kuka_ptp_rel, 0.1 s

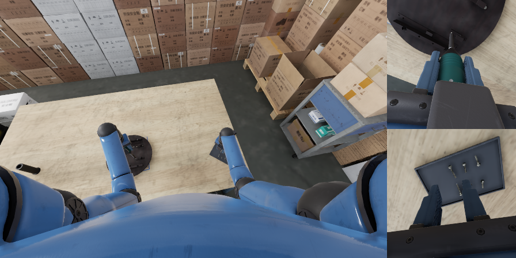R joints -4 8 68 -1 -75 -135, 474 -195 61, 2 -2 -100, -65 -76 0, 34. L joints 25 4 98 0 -102 5, 426 376 196, 0 0 -100, 50 -87 0, 36. Torso joints 844. Base. Camera 97 -1 993, 50 -1 -87, -2 -100 0

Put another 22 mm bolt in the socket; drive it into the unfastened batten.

R: PTP_REL {A1 0.72, A2 0.50, A3 -0.95, A4 0.50, A5 -0.16, A6 -4.92}
L: PTP_REL {A1 0.01, A2 -0.03, A3 0.05, A4 0.00, A5 -0.01, A6 -0.01}
L: GRIP(26.6)
